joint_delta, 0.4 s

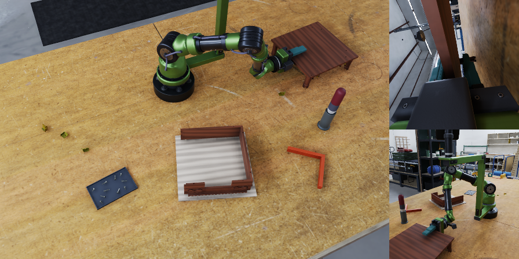R joints -40 61 33 117 122 81 -133, 100 540 75, -8 100 0, 0 0 -100, 33. Camera 943 -341 1097, -53 24 -81, 41 91 1

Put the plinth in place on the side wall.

R500500500500500500500470
